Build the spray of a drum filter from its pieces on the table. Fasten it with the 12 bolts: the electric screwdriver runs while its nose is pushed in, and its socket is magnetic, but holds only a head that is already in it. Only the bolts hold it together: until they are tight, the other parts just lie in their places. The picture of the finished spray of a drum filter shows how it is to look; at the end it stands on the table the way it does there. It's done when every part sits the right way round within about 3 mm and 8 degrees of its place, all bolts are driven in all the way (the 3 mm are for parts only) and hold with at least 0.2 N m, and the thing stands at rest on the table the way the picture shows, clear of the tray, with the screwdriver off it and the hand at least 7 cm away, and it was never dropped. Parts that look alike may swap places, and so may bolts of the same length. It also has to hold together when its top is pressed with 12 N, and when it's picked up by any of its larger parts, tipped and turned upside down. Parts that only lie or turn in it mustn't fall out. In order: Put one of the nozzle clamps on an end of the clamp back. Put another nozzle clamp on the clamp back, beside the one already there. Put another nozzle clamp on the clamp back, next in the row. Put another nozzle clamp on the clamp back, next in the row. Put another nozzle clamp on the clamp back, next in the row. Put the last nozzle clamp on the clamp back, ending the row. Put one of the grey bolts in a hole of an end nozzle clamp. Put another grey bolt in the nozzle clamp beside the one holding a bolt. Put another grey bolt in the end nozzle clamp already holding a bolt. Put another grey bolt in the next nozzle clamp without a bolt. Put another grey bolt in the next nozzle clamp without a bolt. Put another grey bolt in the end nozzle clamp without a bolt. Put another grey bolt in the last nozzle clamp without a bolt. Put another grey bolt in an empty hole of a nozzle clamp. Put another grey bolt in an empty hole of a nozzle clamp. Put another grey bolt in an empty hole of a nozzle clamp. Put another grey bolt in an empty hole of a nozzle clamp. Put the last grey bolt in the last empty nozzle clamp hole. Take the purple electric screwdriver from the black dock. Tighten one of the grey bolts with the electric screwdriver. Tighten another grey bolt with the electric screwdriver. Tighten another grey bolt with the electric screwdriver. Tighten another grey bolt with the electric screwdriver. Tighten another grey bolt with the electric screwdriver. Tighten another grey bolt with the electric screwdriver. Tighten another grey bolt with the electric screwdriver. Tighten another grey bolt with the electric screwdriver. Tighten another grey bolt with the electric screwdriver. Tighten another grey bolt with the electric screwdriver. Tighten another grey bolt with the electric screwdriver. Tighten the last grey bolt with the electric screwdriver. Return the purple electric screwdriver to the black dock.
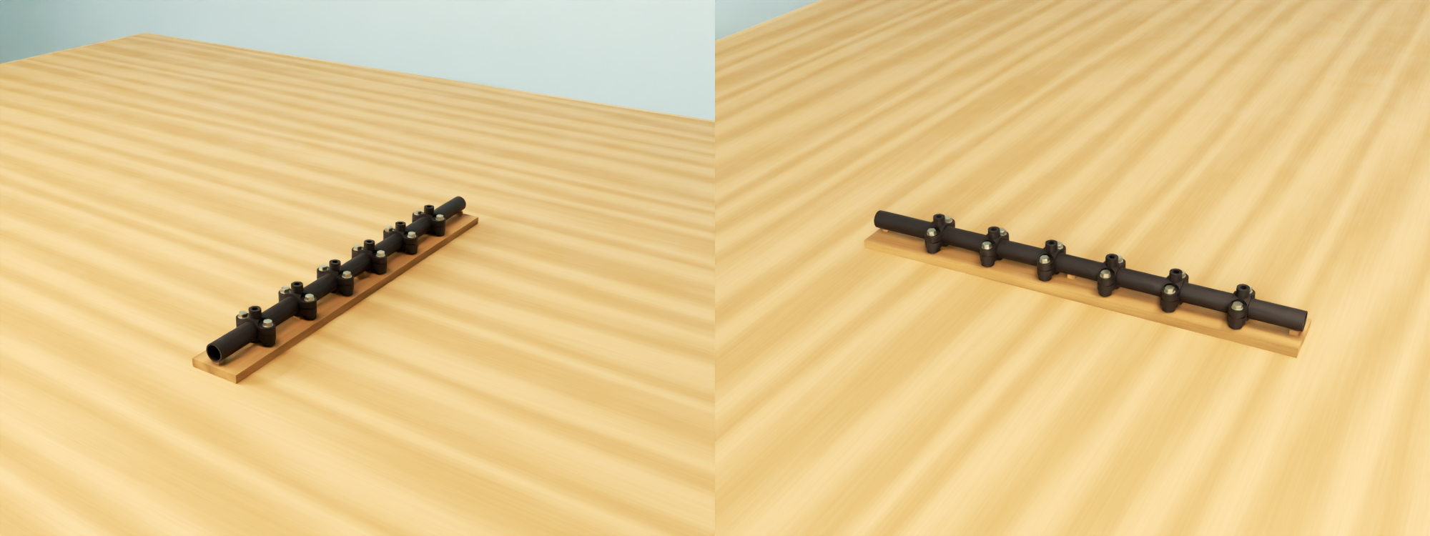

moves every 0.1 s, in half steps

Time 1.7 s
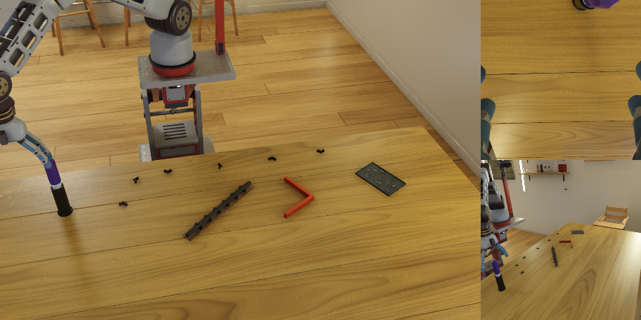C540 R352708499500600500598500521126t518426647i518574647m482574647r482426647e395605572

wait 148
R500498502
hold
hold
Re510506496
Re512508496
Re518512496
Re522516496
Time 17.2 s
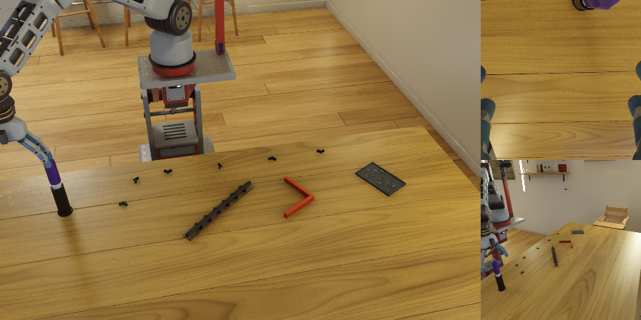C540 R352707499500600500598500521126t518426647i518574647m482574647r482426647e395605573

Re526522496
Re532530496
Re536536496
Re542544496
Re546554496
Re552564499
Re556572499
R500500498e560582499
Re564592501
Re568600501
Re570608501
Re572614503
R500502498e574620503
Re576624503
Re576626503
Re576628503
Re576628503
Re576628503
Re576628503
Re576628503
Re576628503
Re576628503
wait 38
B500499500
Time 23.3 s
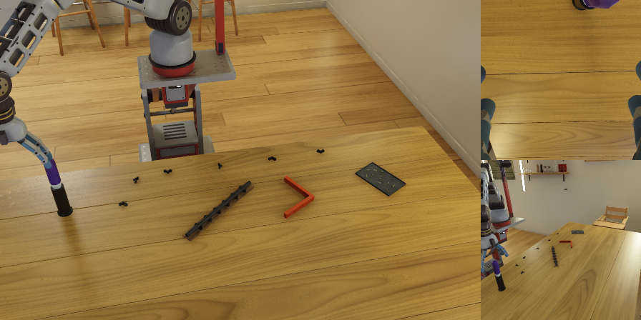C540 R352708498500600500598500521126t518426647i518574647m482574647r482426647e395605572

B500493500
B500485500
B500483500
hold
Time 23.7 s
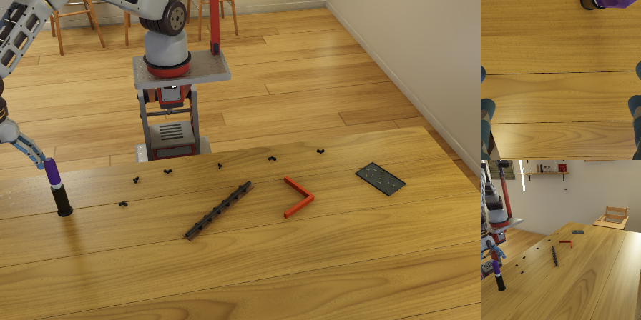C540 R347708497500600500598500521126t518426647i518574647m482574647r482426647e391605571

hold
hold
hold
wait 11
R500496500t500504500i500496500m500496500r500504500
